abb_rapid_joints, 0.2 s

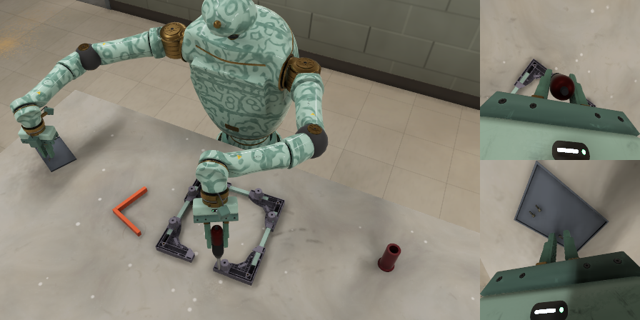R joints 95 59 -84 60 -124 101 126, 588 -521 29, 0 0 -100, -39 92 0, 15. L joints 110 29 -84 71 101 -109 106, 716 242 177, 39 22 -90, 50 -87 1, 32. Torso joints 183. Base. Camera 1201 548 1134, -60 -30 -74, -44 90 0
T_ROB_R: MoveAbsJ [95.3,59.1,-84.3,59.7,-124.2,101.5,126.2], vmax, fine, tool0;
T_ROB_R: g_MoveTo 15.1;
T_ROB_L: MoveAbsJ [109.9,29.0,-84.2,71.0,100.9,-108.8,105.5], vmax, fine, tool0;
T_ROB_L: g_MoveTo 31.6;
Set_torso [183.4];
Set_base [0.0,0.0,0.0];

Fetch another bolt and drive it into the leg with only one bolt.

T_ROB_R: MoveAbsJ [94.9,59.3,-83.5,60.2,-124.8,101.9,133.2], vmax, fine, tool0;
T_ROB_L: MoveAbsJ [109.8,29.0,-84.3,70.9,100.8,-108.7,105.4], vmax, fine, tool0;
T_ROB_L: g_MoveTo 21.6;
